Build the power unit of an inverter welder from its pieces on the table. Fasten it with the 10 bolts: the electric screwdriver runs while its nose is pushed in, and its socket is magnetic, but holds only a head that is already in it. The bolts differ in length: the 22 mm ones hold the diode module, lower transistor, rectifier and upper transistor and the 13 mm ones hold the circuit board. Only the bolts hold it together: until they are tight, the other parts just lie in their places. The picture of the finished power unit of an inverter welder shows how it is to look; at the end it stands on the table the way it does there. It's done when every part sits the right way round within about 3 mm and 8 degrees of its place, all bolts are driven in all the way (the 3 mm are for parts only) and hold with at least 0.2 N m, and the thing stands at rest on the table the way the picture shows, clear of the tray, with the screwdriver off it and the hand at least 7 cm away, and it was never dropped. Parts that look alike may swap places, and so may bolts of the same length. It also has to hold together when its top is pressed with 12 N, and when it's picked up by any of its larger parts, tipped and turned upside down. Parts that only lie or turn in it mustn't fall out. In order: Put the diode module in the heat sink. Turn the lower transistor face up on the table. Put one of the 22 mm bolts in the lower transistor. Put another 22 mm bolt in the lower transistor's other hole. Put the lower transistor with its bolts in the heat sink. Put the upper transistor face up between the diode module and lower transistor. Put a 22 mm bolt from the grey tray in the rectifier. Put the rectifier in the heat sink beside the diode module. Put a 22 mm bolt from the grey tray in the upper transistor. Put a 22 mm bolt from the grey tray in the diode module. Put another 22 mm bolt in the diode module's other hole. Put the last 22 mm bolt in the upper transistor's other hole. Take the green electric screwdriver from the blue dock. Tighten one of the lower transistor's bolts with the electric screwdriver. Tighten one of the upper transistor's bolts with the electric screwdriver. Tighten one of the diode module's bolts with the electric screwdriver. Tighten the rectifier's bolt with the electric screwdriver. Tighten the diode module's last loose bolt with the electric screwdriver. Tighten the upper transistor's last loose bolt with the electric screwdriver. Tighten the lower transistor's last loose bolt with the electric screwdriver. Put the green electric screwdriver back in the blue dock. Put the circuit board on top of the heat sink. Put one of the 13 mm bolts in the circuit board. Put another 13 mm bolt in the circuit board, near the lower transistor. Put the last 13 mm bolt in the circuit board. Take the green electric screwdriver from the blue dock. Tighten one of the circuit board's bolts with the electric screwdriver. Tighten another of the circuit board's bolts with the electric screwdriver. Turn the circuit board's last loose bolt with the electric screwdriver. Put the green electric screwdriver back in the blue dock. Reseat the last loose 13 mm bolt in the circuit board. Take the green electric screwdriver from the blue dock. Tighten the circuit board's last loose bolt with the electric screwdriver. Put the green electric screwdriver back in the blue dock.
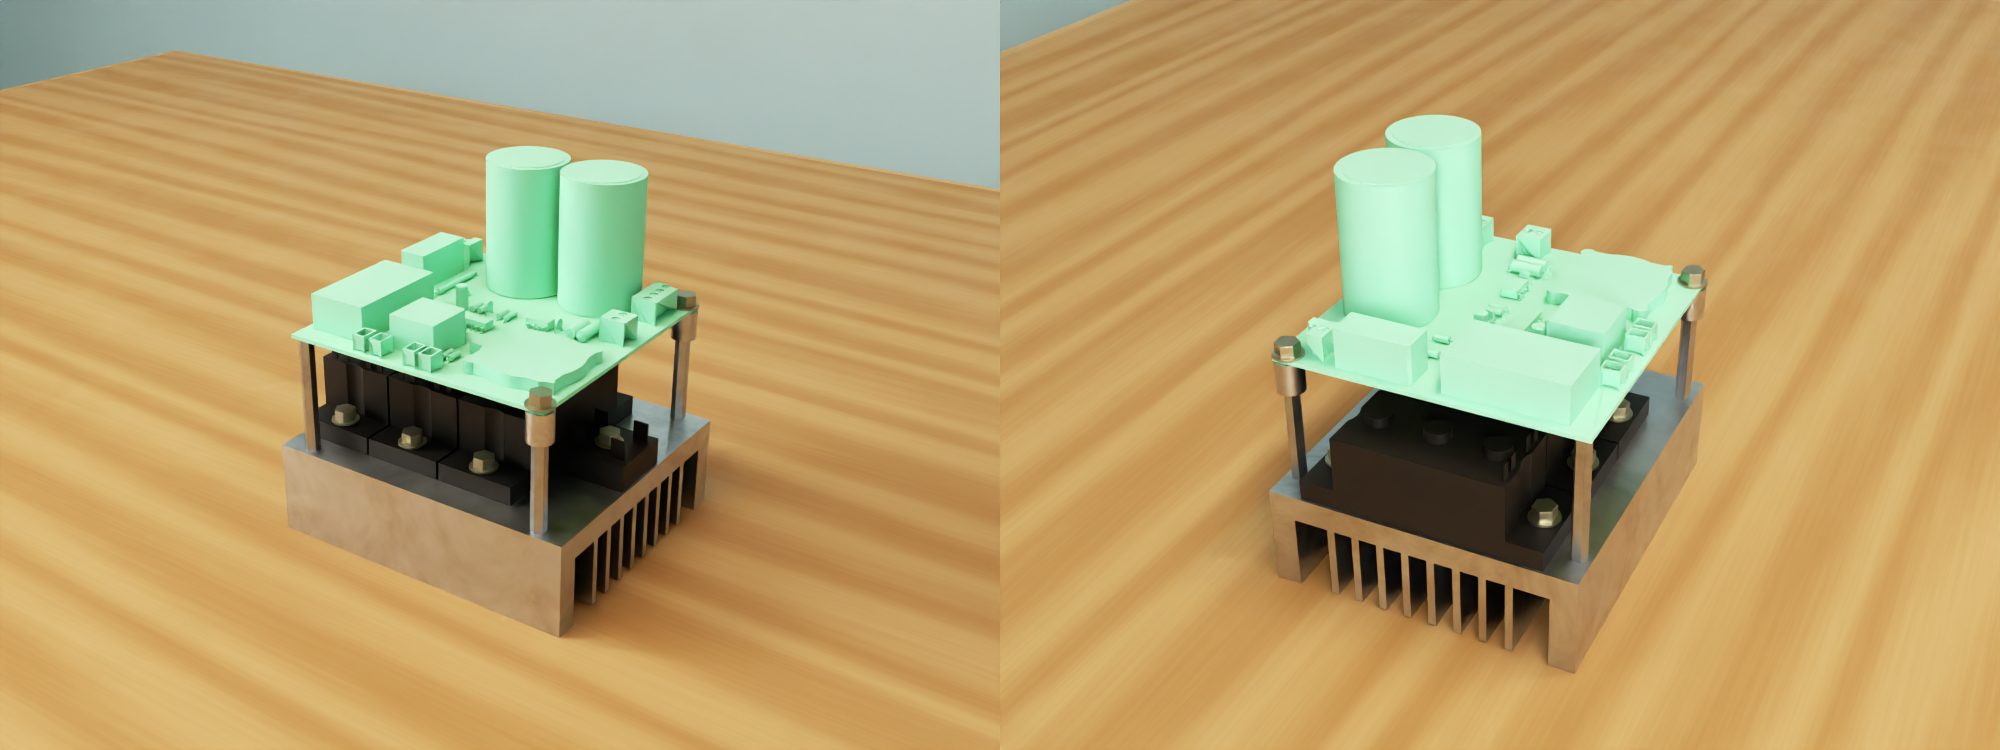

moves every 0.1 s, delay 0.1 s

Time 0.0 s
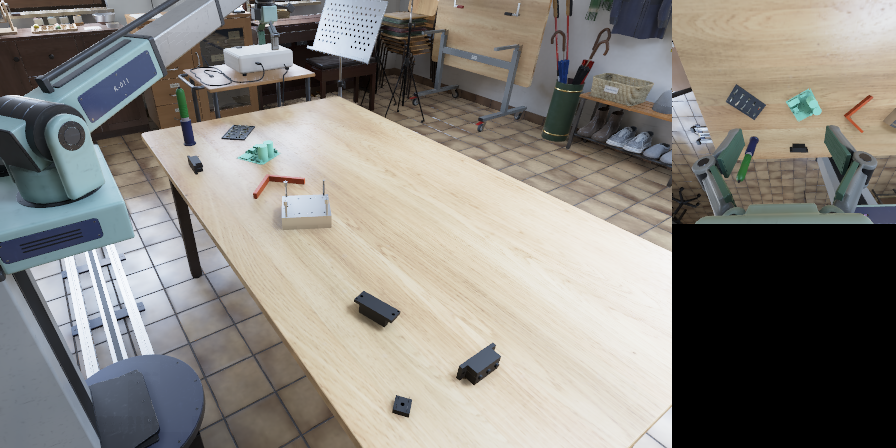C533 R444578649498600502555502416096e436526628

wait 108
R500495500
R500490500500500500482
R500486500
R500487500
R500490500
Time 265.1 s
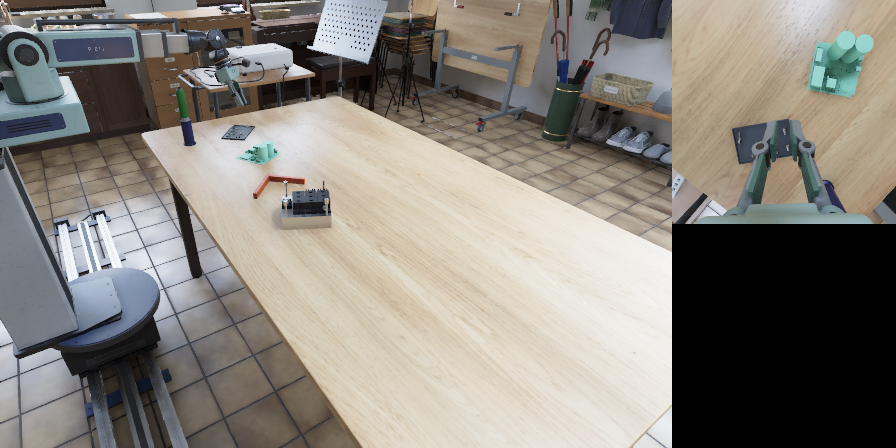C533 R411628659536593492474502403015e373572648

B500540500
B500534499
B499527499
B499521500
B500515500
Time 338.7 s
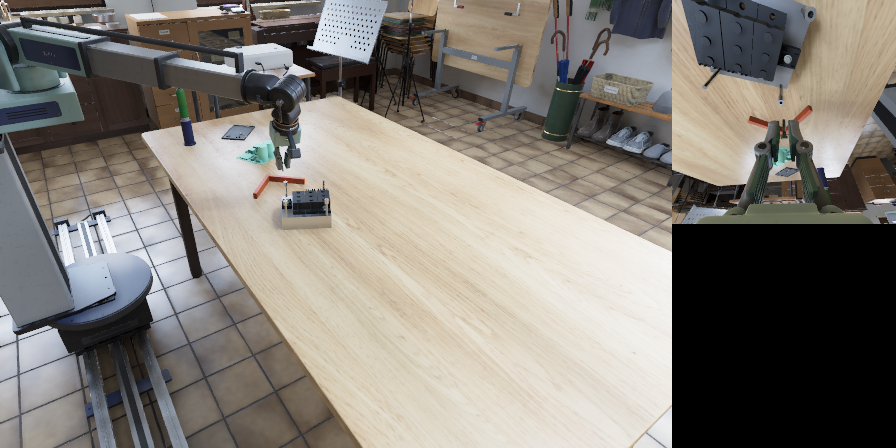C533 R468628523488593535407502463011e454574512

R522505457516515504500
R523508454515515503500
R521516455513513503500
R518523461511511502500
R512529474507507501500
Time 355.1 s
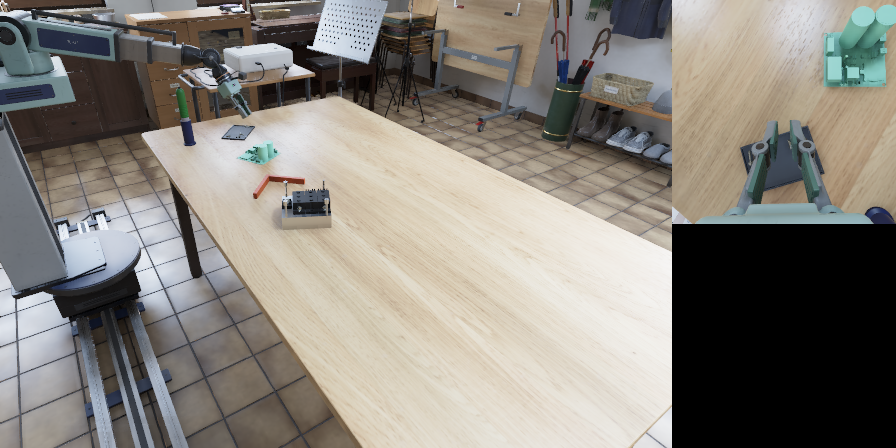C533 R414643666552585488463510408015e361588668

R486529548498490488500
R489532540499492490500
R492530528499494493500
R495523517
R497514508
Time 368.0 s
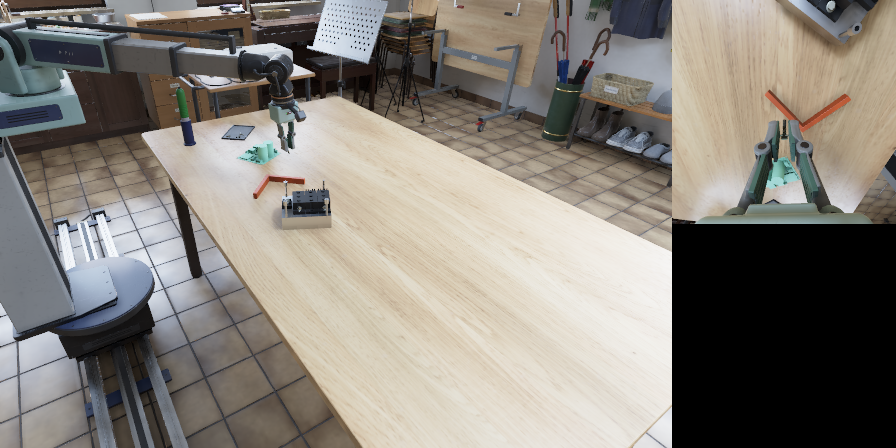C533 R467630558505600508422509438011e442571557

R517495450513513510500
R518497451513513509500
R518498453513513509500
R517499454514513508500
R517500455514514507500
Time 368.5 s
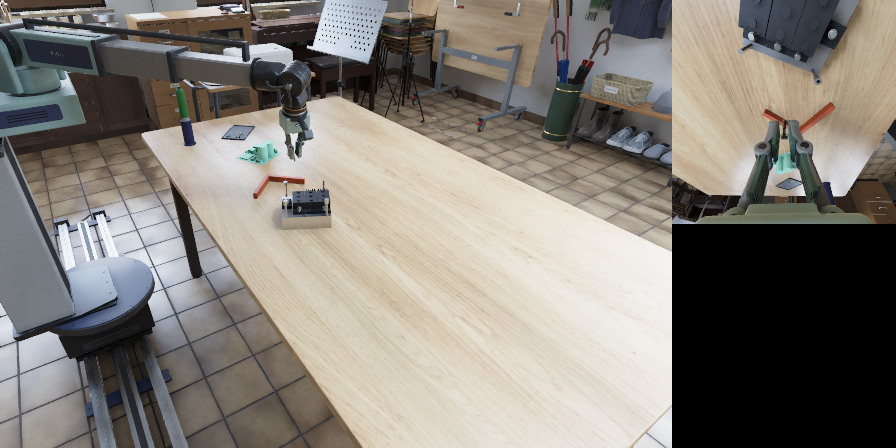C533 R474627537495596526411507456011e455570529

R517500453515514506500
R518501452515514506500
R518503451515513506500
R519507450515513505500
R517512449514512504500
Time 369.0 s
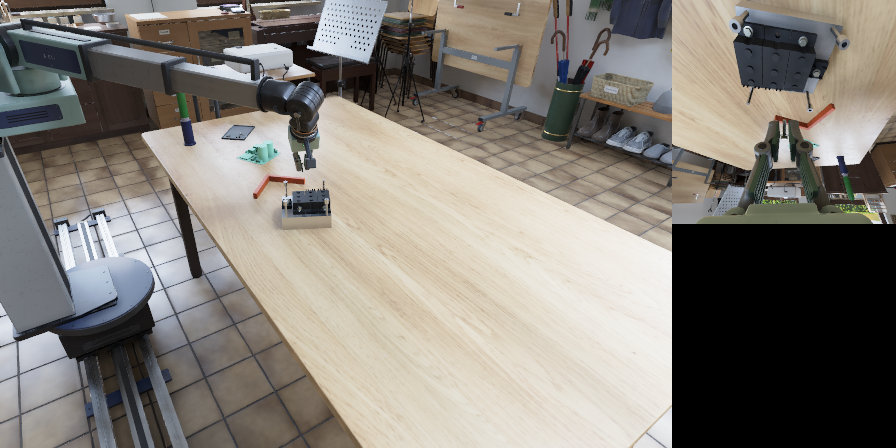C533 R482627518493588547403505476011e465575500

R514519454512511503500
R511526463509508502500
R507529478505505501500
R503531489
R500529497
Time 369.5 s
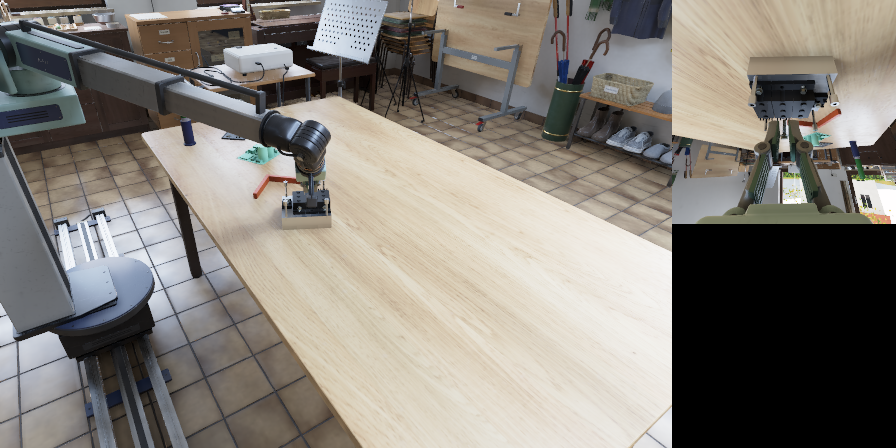C533 R487635500497579562401504490011e469587476

R500525500
R500518500
hold
hold
R500501500
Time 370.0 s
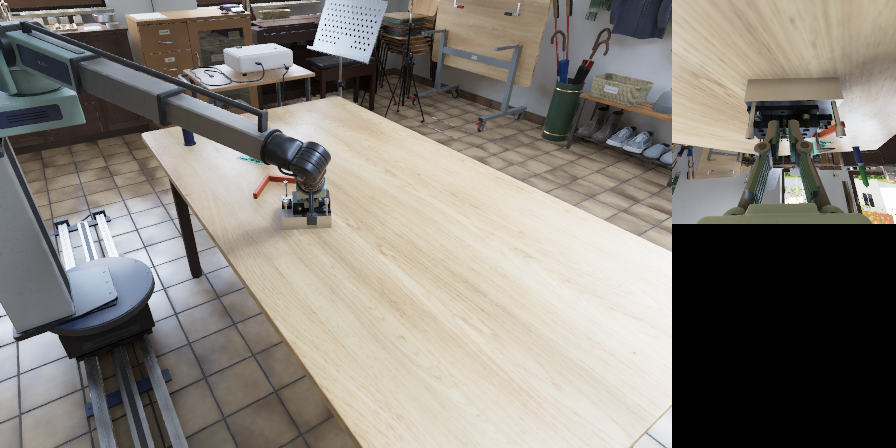C533 R488644500498578562400504491011e469596475

hold
hold
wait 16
R501501500501500500500
R501503501
R501505501501500501500
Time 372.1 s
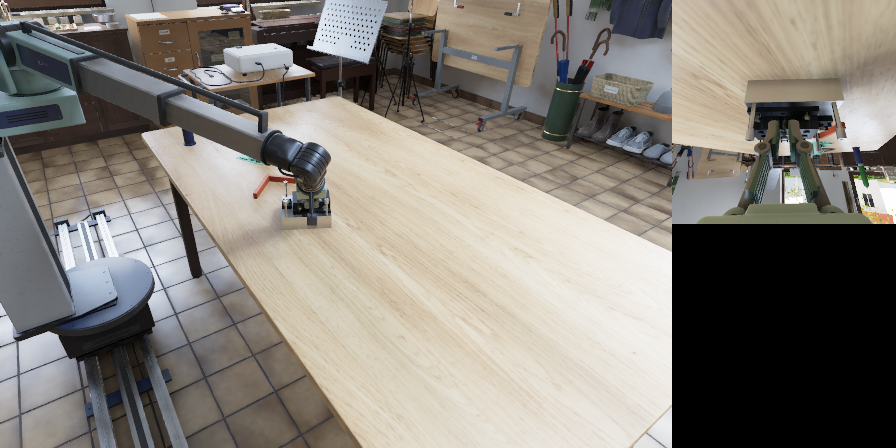C533 R488645500498578562400504491011e469596475

R501506502
R501507501
R501507501
R500507500
R500507500
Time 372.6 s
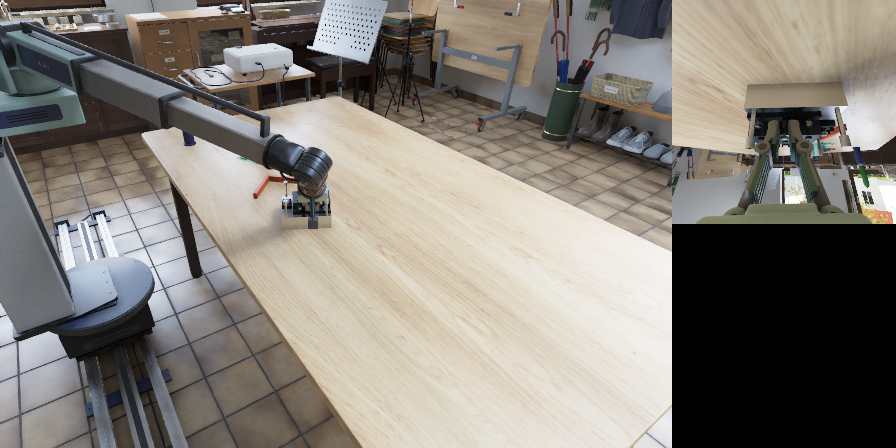C533 R488647500497578563400503491011e470598475

R500507500
R500507500
R500506500
R500505500
hold
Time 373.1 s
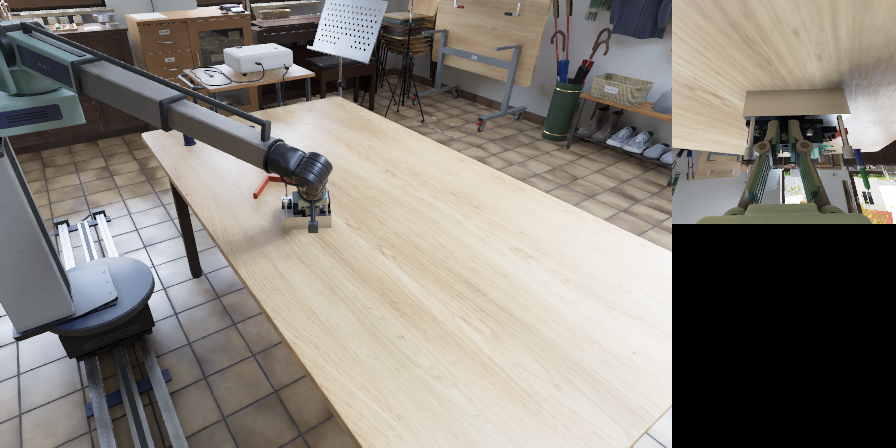C533 R488650500497578563400503491011e470601475

hold
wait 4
R500500500500500500515
R500500500500500500504
hold
hold
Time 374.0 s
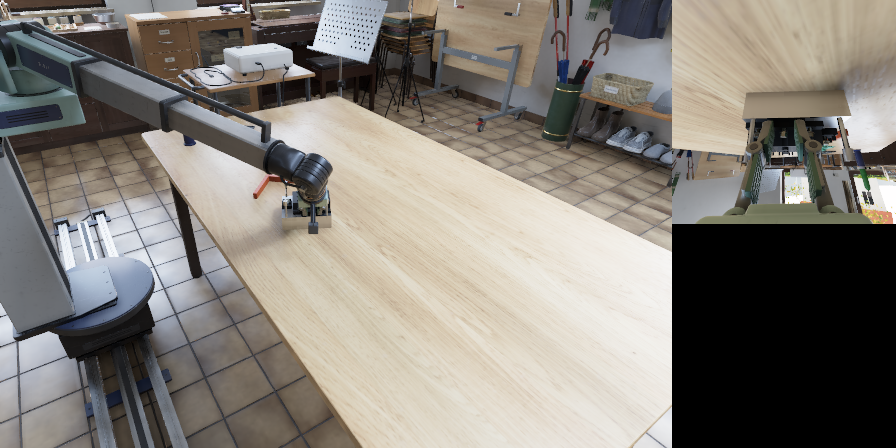C533 R488650500497578563400503491022e470602475

hold
hold
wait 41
R500499500
R500494497
R500487493
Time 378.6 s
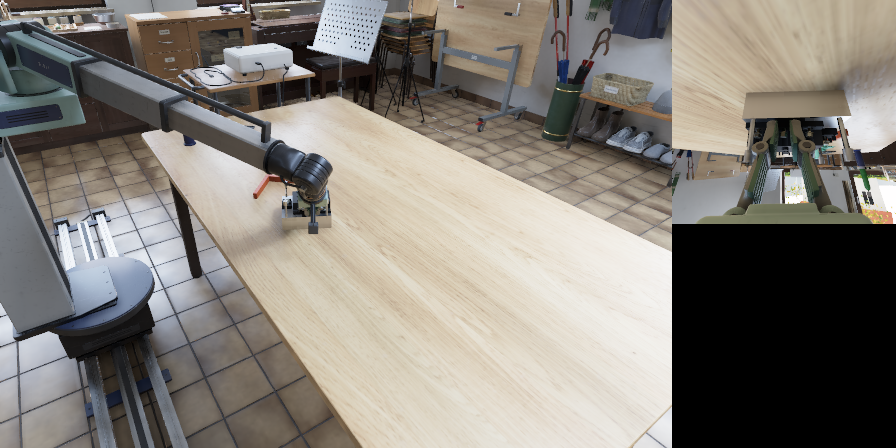C533 R488650500497578563400503491015e470602475

R500476491
R500467491
R500462495
R500461498500500500533
R500468500
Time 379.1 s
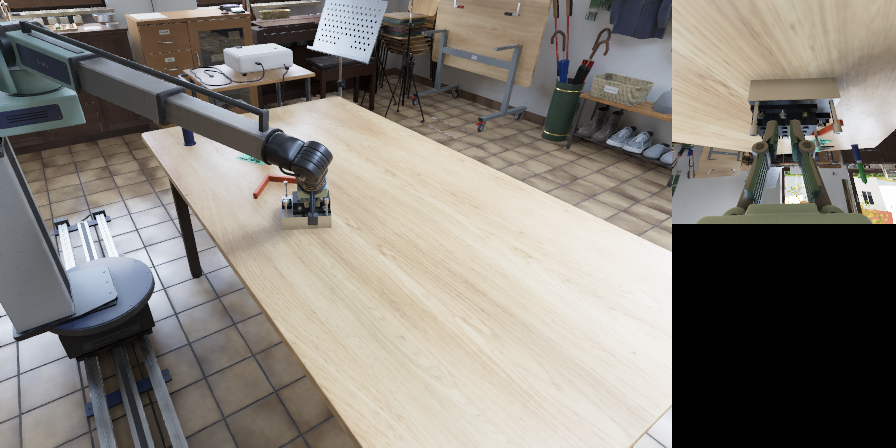C533 R488640497497578563400503491015e470593473

R501475500
R501485500
R500493500
hold
hold
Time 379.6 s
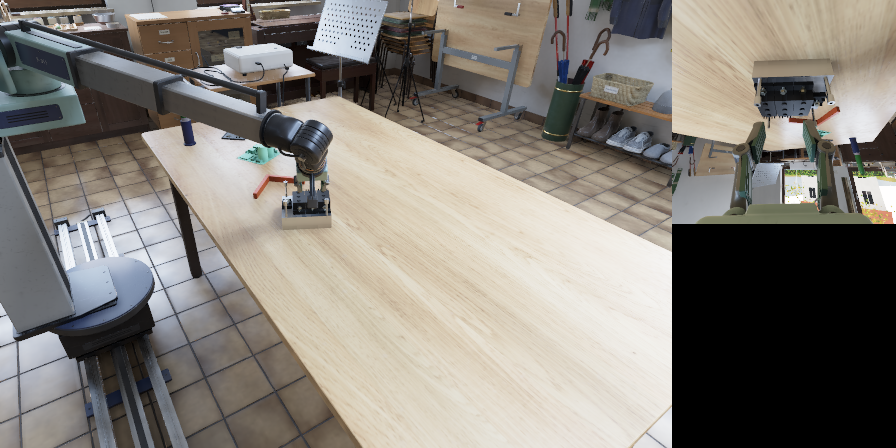C533 R488631497497578563400503491048e470584473

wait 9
B500503500
B500510500
R500499500 B500519500
B500529500
B500538500
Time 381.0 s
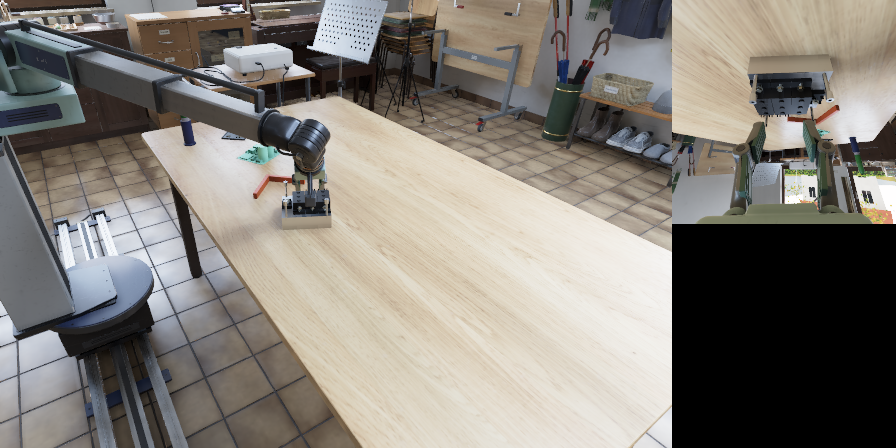C533 R486631500497578563400503491048e468584476

B499546500
B499553500
B500558500
B500563500
B500567500
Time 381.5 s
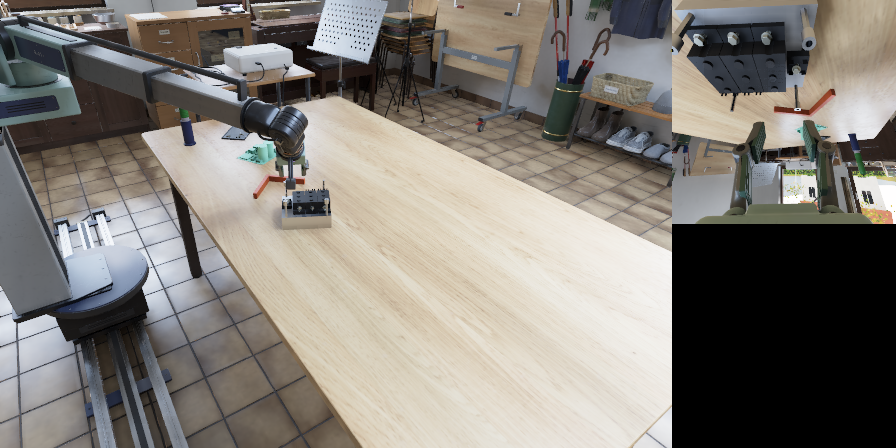C533 R473631521497578563400503491048e454584497

B500570499
B499571500
B499571500
B500569500
B500567500
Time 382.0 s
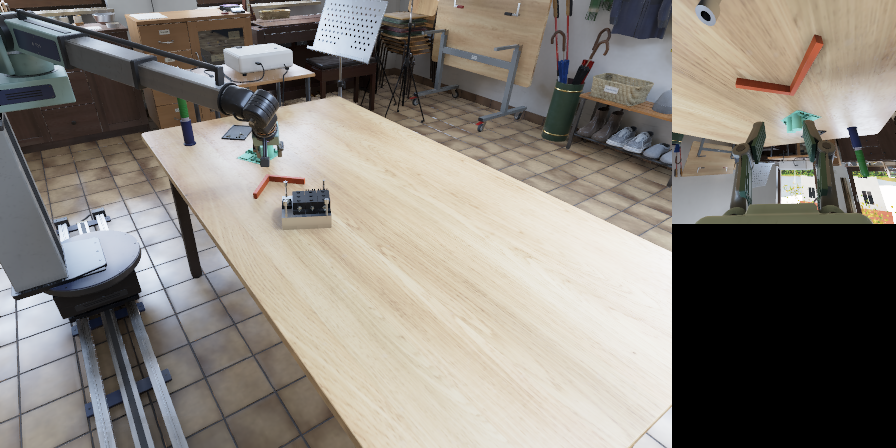C533 R452630552497578563400503491048e434584528

B499563500
B499558500
B500552500
B500546500
B500538499
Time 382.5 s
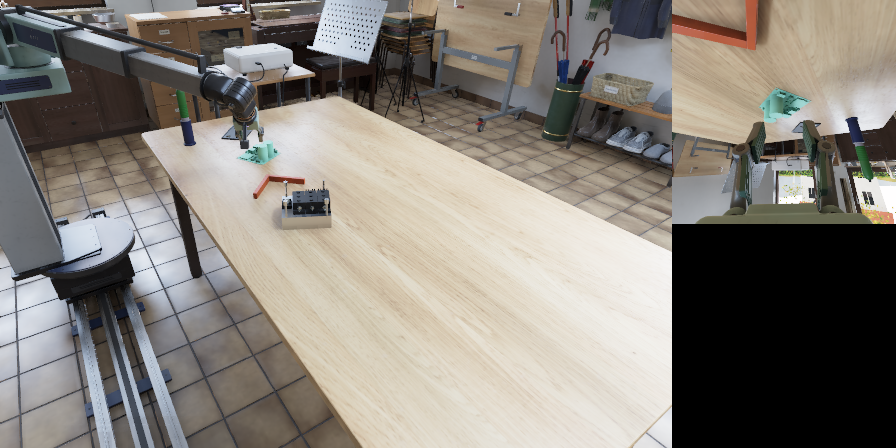C533 R435630580497578563400503491048e416584555

B500529499
B500520500
B500510501
hold
hold
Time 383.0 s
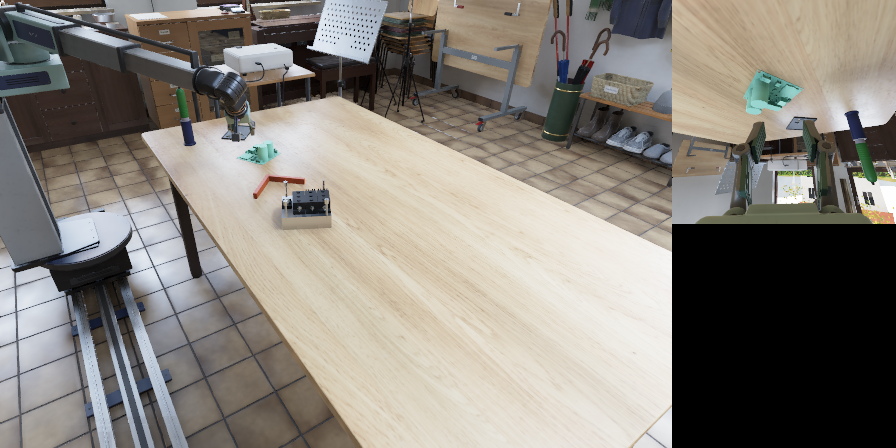C533 R427630592497578563400503491048e409584567

hold
hold
hold
hold
hold
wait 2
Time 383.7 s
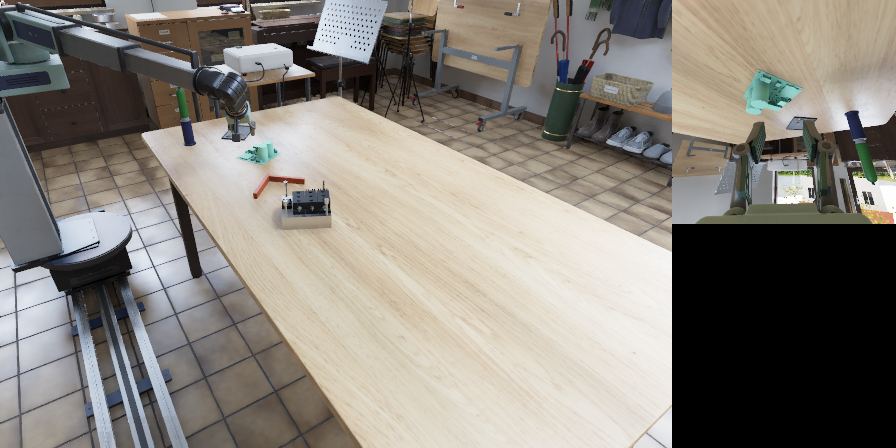C533 R427630591497578563400503491048e409584567

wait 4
R499497501
R495488504499500500500
R490475507498500500500
R485460512496500500500
R481450516495500499500
R477447521494501499500
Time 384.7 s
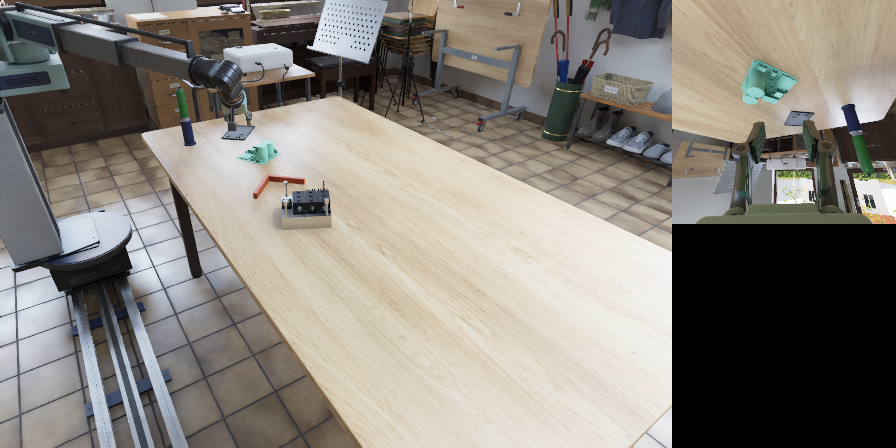C533 R424622594497580561400503491048e406577570

R473449524493501499500
R467456528492501500500
R462464531490501500500
R457471534488501499500
R454478537486501499500
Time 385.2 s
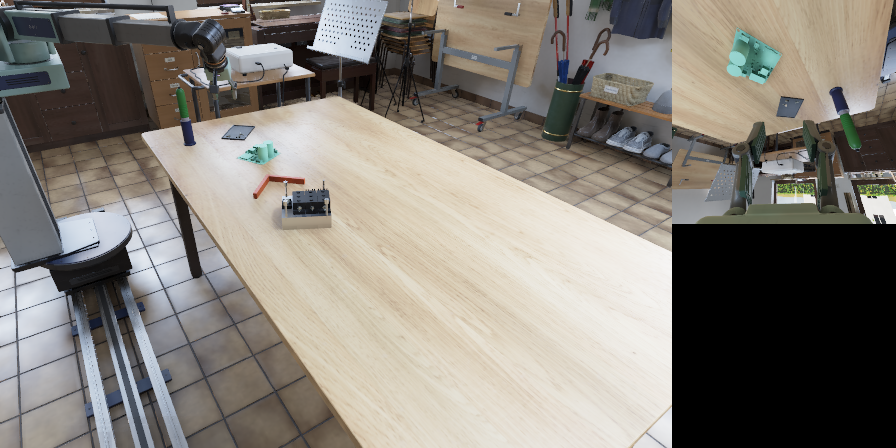C533 R411603605499586551400503492048e393556584

R454485539485501499500
R454493540484501499500
R453498541484501499500
R452500541484501499500
R451502542484501500500
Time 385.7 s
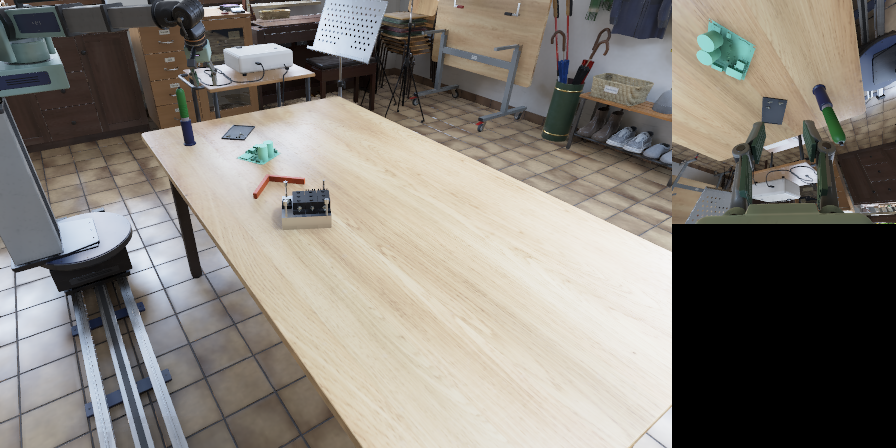C533 R392598622501595530400503493048e372546610

R450503541484501500500
R450504541485501499500
R450506539486501499500
R451510537488501499500
R456515533490501500500
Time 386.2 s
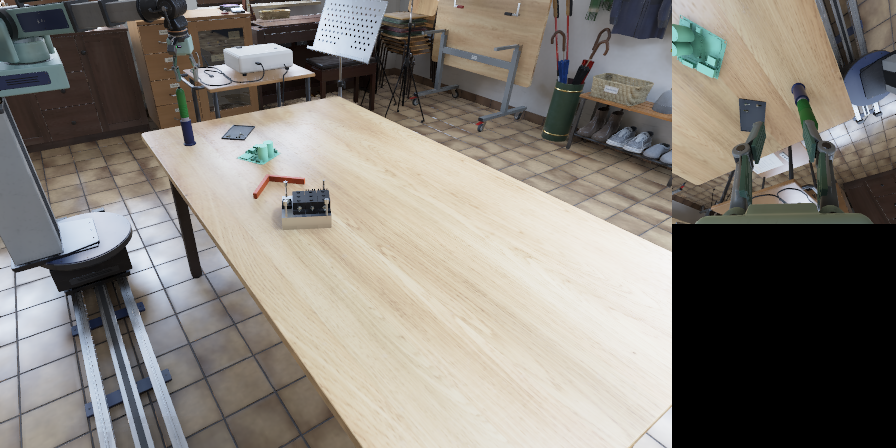C533 R371600639502600508400503494048e350545638

R468519524
R481519515496500500500
R492513506
hold
hold
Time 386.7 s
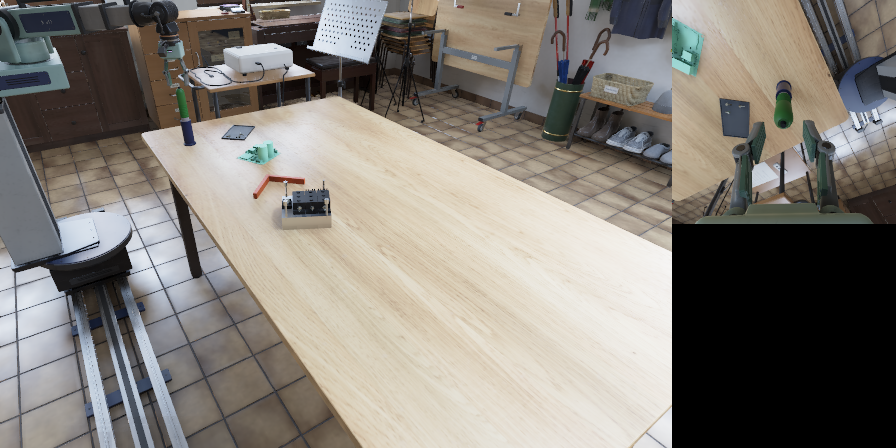C533 R361607647502600500400503495048e337551651

hold
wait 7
R500503500
R501511500
R502521499501500500500
R502530499
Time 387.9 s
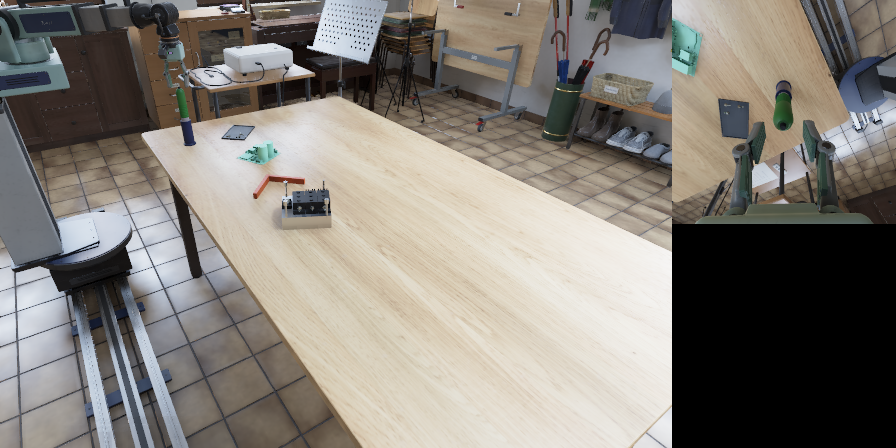C533 R361609647502600500400502495048e337552651

R501536499
R500539500
R500538500
R500532500
R500525500
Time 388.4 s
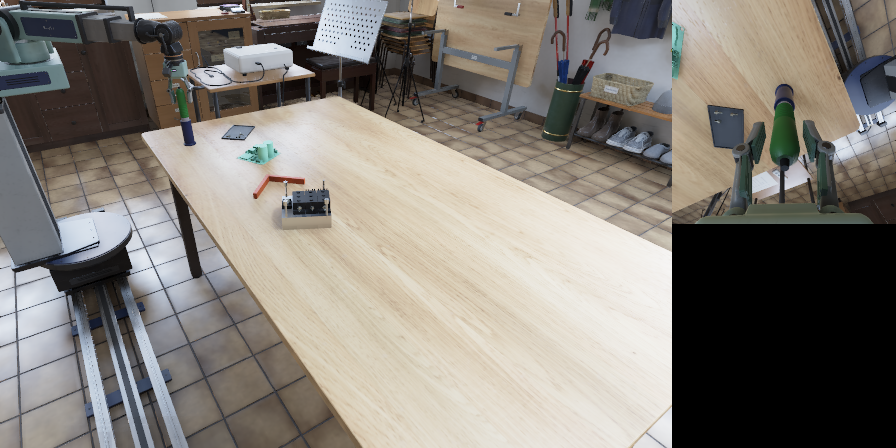C533 R361624647502600501400502495048e337564651

R500515500
hold
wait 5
R500500500500500500460
R500500500500500500460
R500500500500500500460
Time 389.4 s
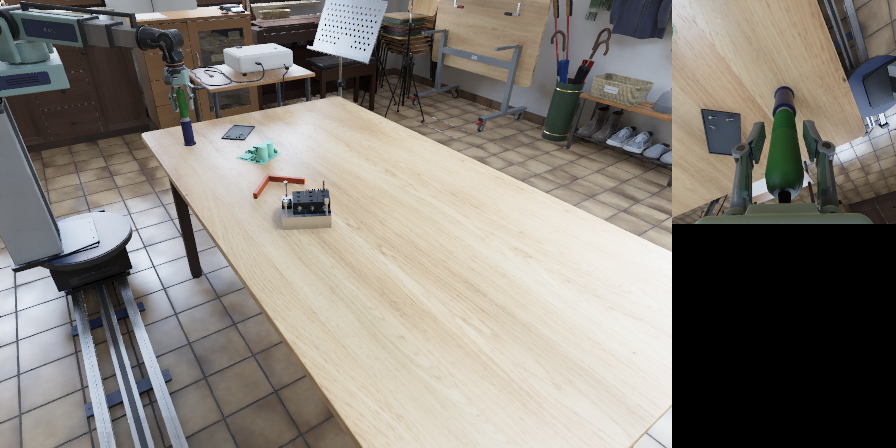C533 R361629647502600501400502495048e337570651

hold
R500500500500500500470
hold
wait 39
R500494500
R500484500
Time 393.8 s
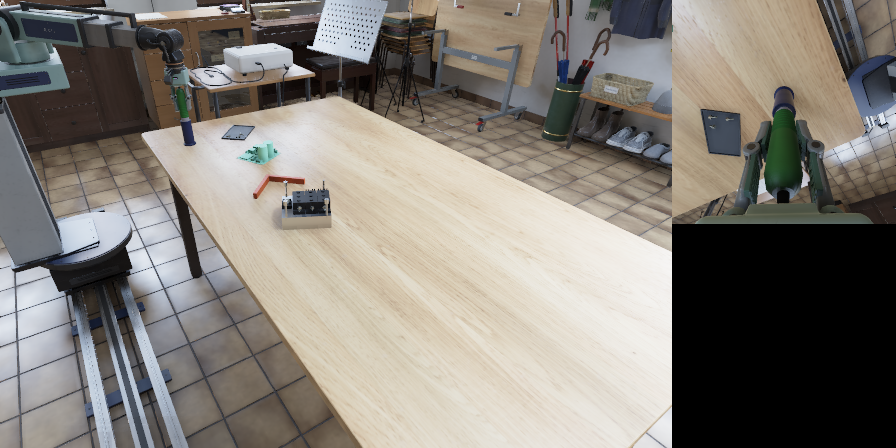C533 R361629647502600501400502495030e337570651

R501472500
R501463500
R501459500
R500457500
R501457499
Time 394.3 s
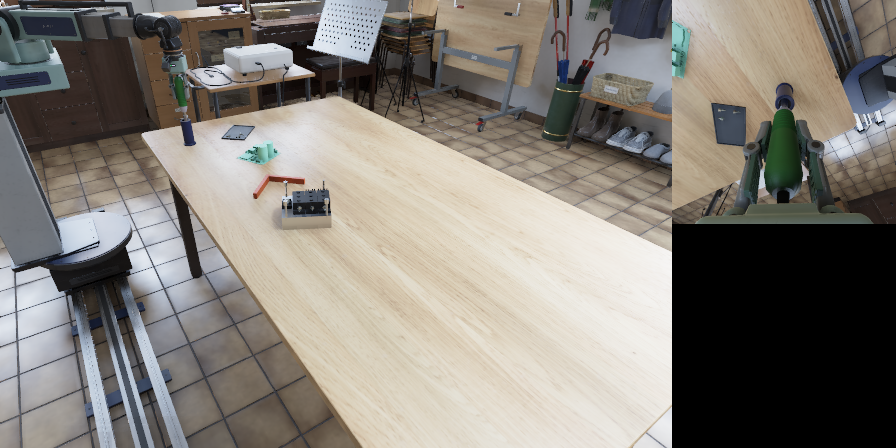C533 R361617647502600501400502495030e337561651

R504459497
R516468491
R532480485
R543491480
R546496478
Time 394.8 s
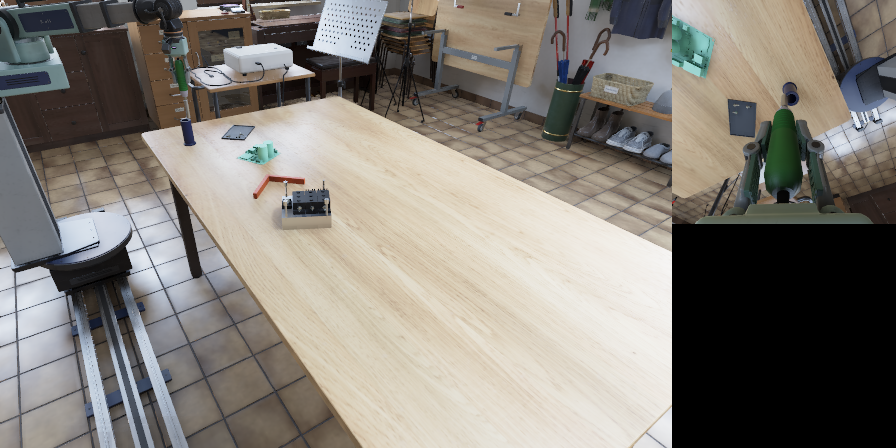C533 R368603644502600501400502495030e342548649

R539497480
R530498484
R519498490
hold
hold
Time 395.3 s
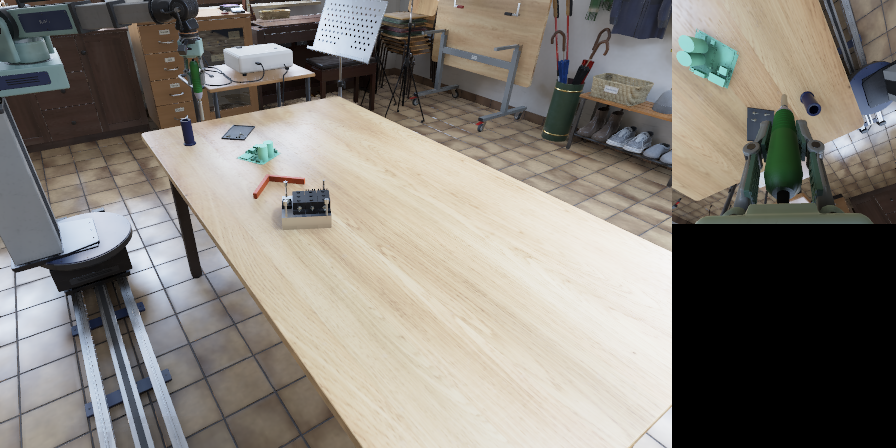C533 R381602636502600501400502495030e357547641

hold
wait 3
B500496500
B500488500
B500477500
R501500499 B500466499
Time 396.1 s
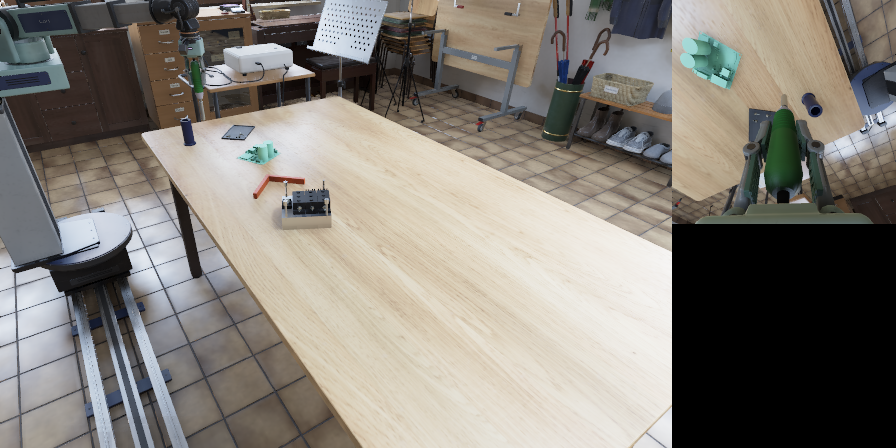C533 R383602635502600501400502495030e359547639

B500456499
B500448499
B501442499
B501437499
B500433499
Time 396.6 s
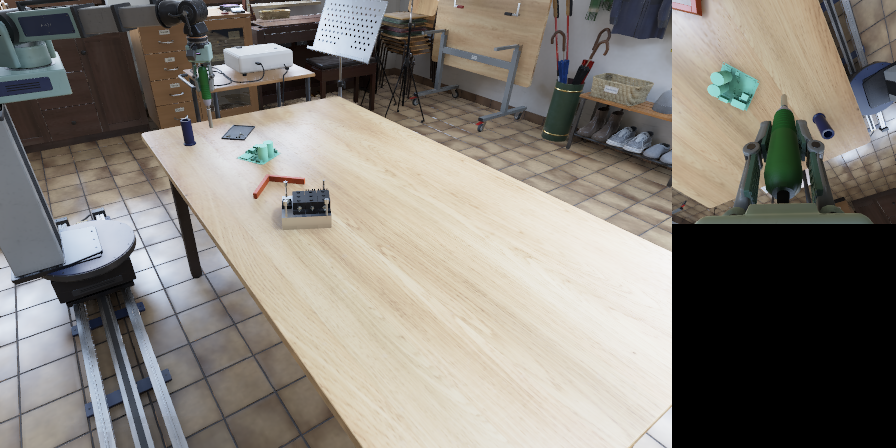C533 R396602614502600501400502495030e372547619

B500431499
B501431499
B501433499
B501436499
B501441499
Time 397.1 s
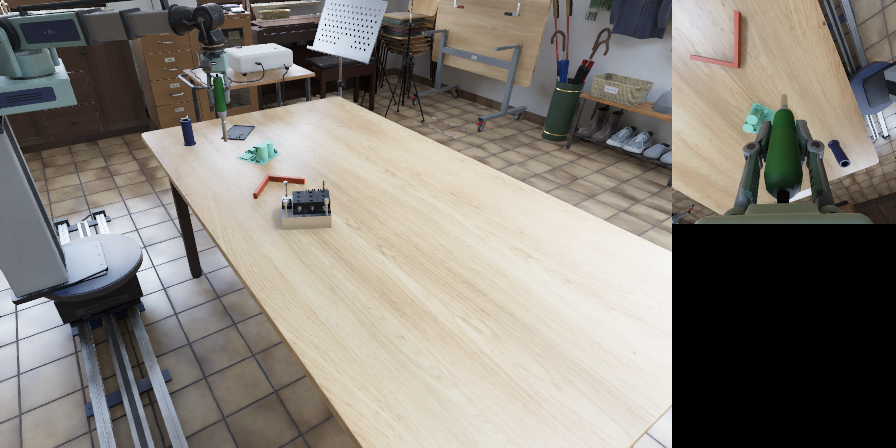C533 R415602583502600501400502495030e391547588

B501448499
B501456500
B500464500
B500474500
B501485499
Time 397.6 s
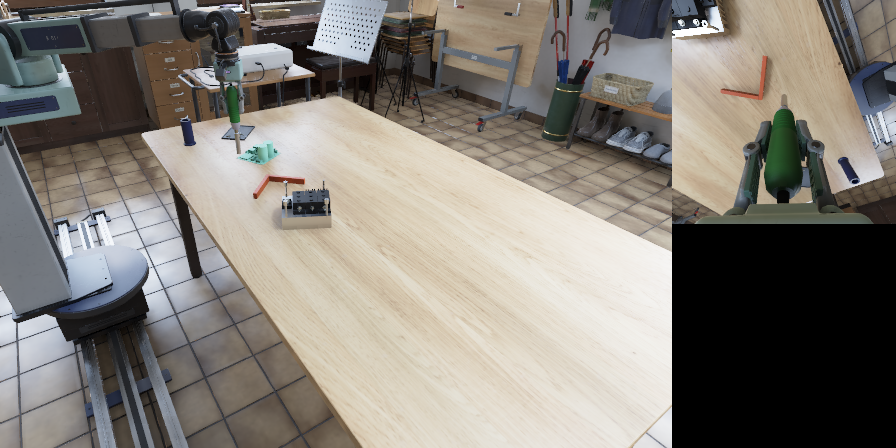C533 R430602560502600501400502496030e406547565

hold
hold
hold
hold
hold
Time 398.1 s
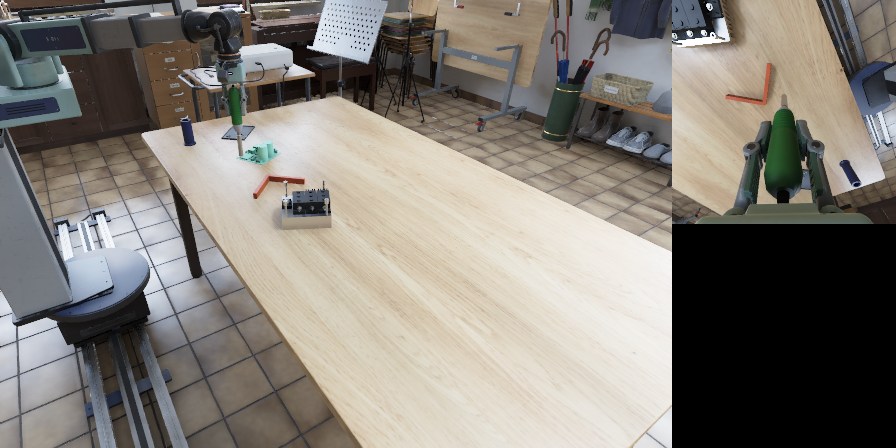C533 R431602557502600501400502496030e408547562

hold
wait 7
R501499500
R509495496
R521491490
R536487483
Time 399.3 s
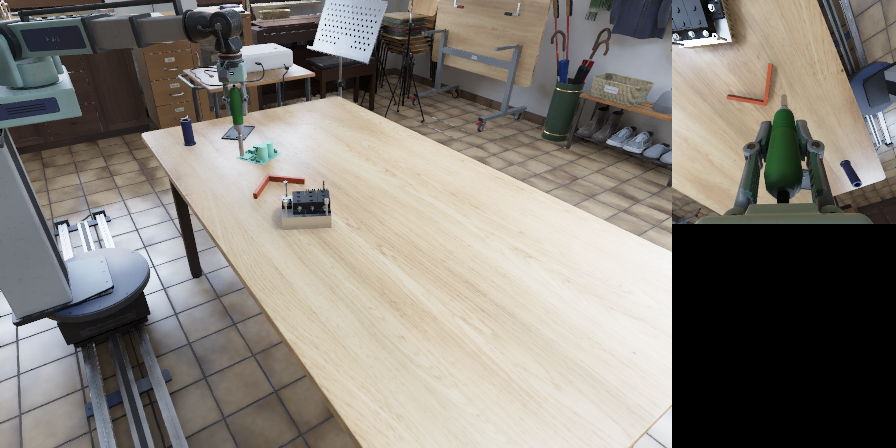C533 R433602556502600501400502496030e409547562

R547486477
R554488474
R556491472
R557494471
R558496471
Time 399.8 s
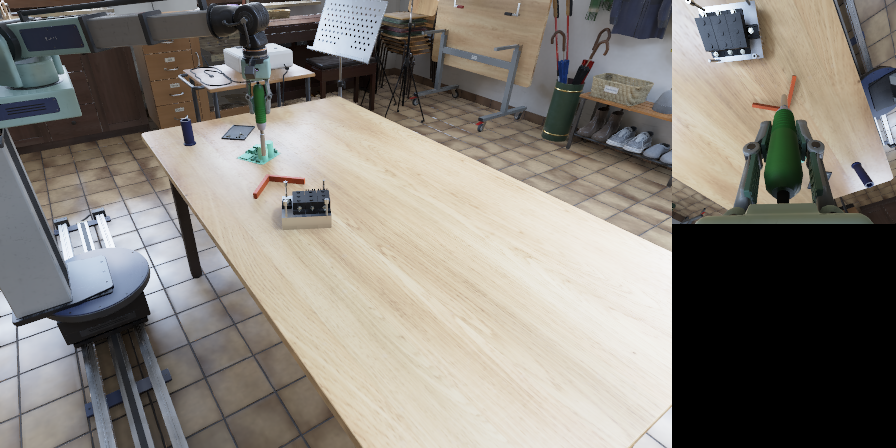C533 R453597546502600501400502496030e427542553

R557498472
R556501472499499500500
R556504472
R556506473
R554511474
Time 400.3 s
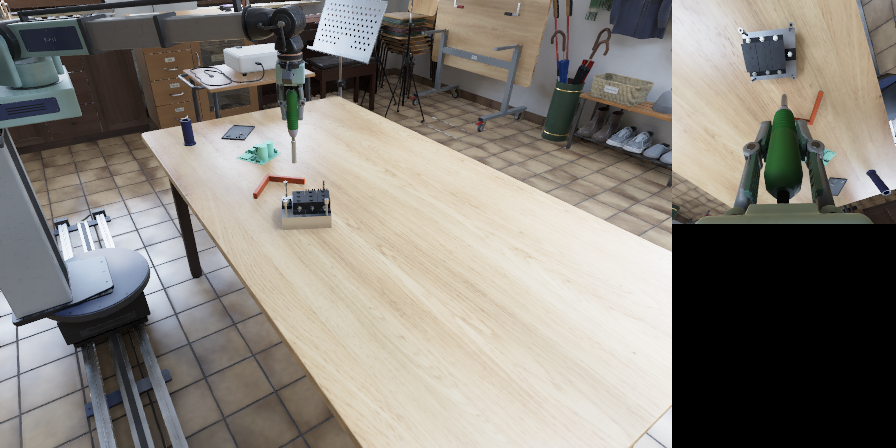C533 R477598534502600501400502495030e451542541

R549517476
R538520481
R525519487
R513512494
hold
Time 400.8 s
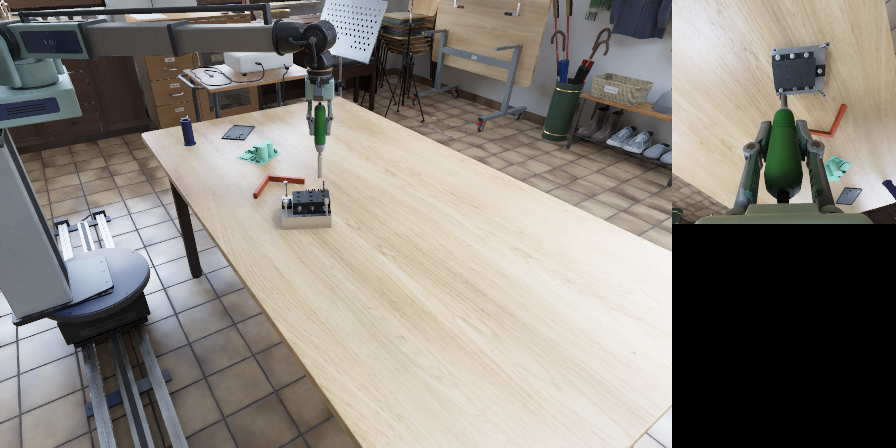C533 R494605525501600501400502495030e470548532

hold
hold
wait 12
R500501500
R501505500500499499500
R501509500
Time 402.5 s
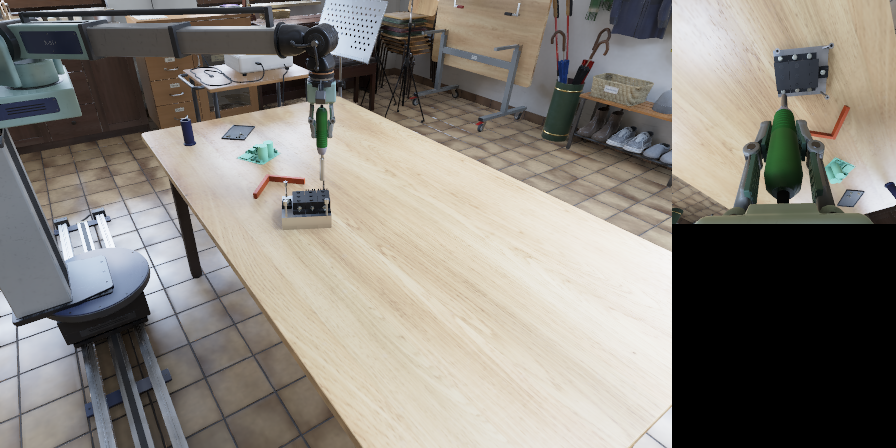C533 R495606525502600501400502495030e471550532

R501511500
R500509500
hold
hold
hold
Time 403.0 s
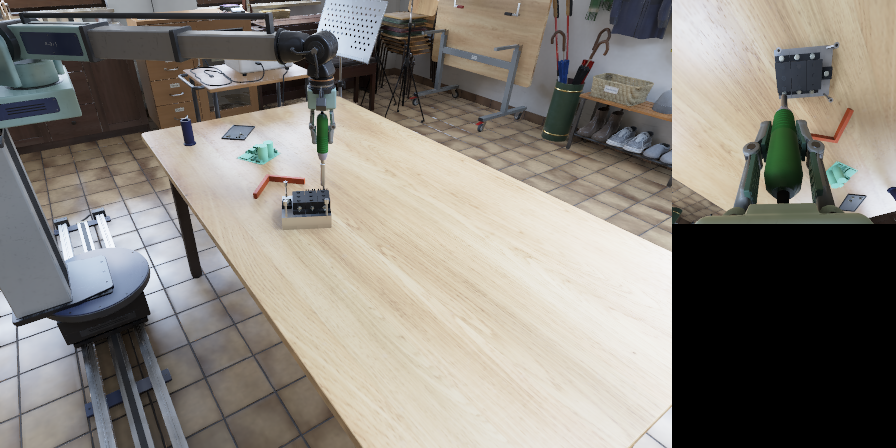C533 R495610525503600501400503494030e471553532

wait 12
R500500500
R500502501
R500504501500501500500
R500505501
R499506500
R499506500
R499507500
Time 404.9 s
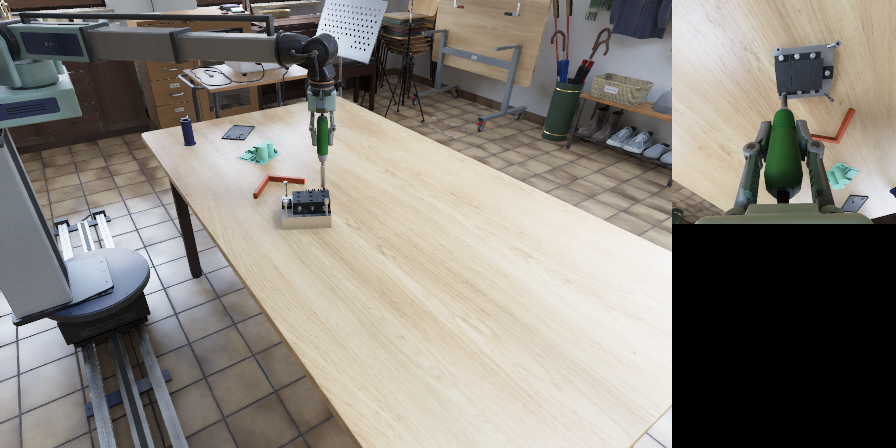C533 R495612525503600501400503495030e471555532

R500507500
R500507499
R500505499
R500504499
R500504499
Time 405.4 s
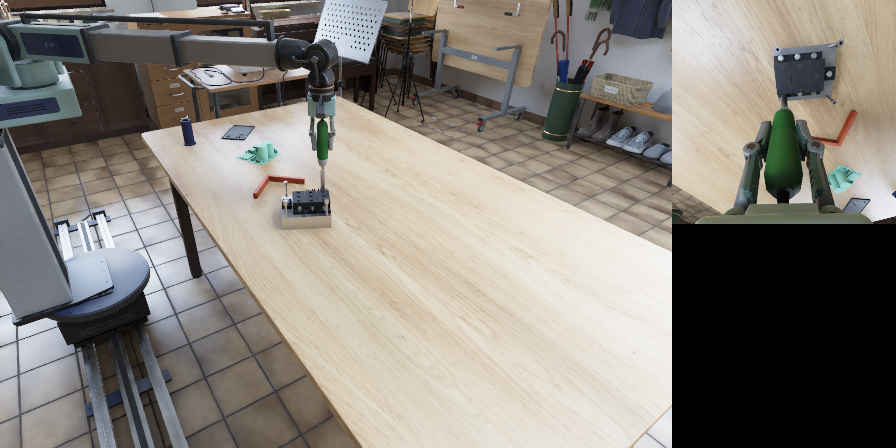C533 R495615525503600501400503495030e471558532

R500504500
R499503500
R499503500
R499503499
R499504499
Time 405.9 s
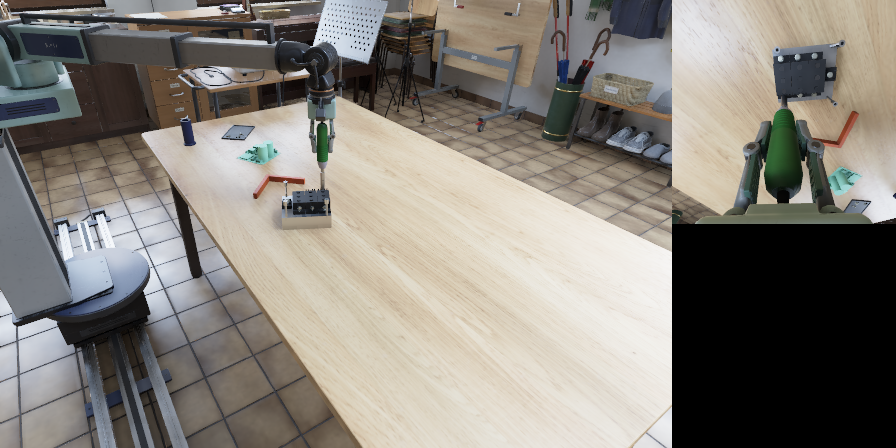C533 R495617525503600501400503495030e471559532

R499504499
hold
hold
R500504500
hold
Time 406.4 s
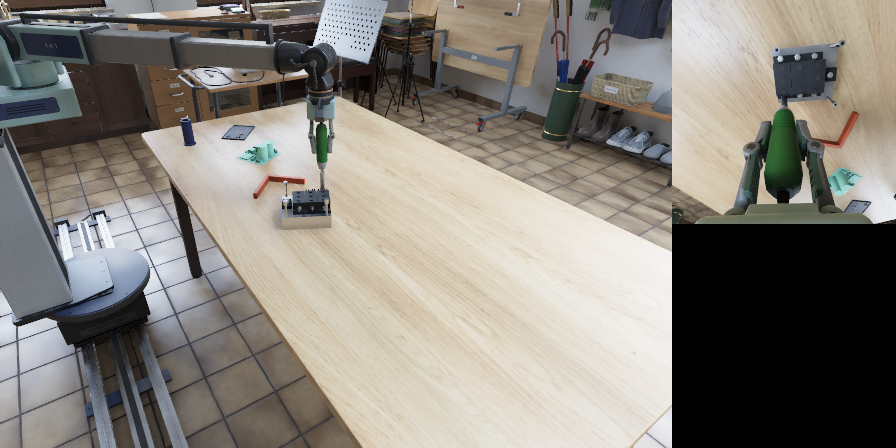C533 R494617525503600501400503495030e471559531

R500504500500500501500
R500504499
R500504499
hold
R500504500
